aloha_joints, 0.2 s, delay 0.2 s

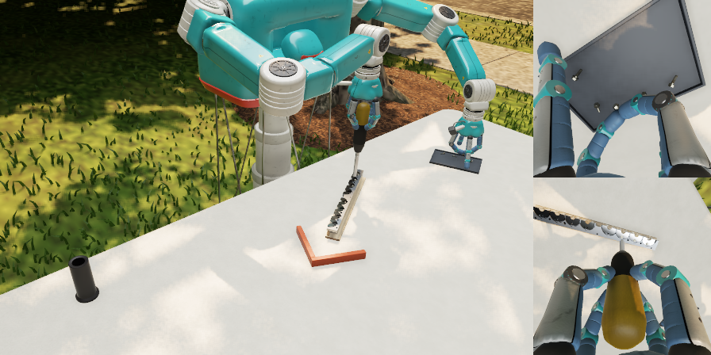R joints 75 21 -65 107 79 -99 10, 347 -7 224, 0 1 -100, 6 100 1, 26, tips 0 -19 123, 21 0 123, 0 21 123, -19 0 123. L joints 47 64 -71 85 -103 64 -111, 447 414 22, 0 0 -100, -80 -60 0, 0, tips 0 5 111, 81 0 120, 0 -6 111, -78 0 121. Torso joints 491. Base. Camera 1002 -911 734, -64 56 -53, 66 75 0
[0.826, 1.119, -1.248, 1.485, -1.795, 1.110, -1.937, 0.00, 0.000, 0.005, 0.111, 0.081, 0.000, 0.120, 0.000, -0.006, 0.111, -0.078, 0.000, 0.121, 1.312, 0.375, -1.128, 1.859, 1.375, -1.735, 0.166, 0.21, 0.000, -0.019, 0.123, 0.021, 0.000, 0.123, 0.000, 0.021, 0.123, -0.019, 0.000, 0.123, 0.491, 0.000, 0.000, 0.000]

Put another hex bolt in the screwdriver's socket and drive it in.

[0.873, 1.207, -1.215, 1.598, -1.745, 1.182, -1.917, 0.00, 0.000, 0.002, 0.109, 0.085, 0.000, 0.117, 0.000, 0.001, 0.107, -0.078, 0.000, 0.121, 1.361, 0.419, -1.123, 1.896, 1.437, -1.686, 0.205, 0.09, -0.002, 0.005, 0.109, -0.008, 0.001, 0.105, -0.007, -0.014, 0.099, 0.014, 0.000, 0.100, 0.489, 0.000, 0.000, 0.000]
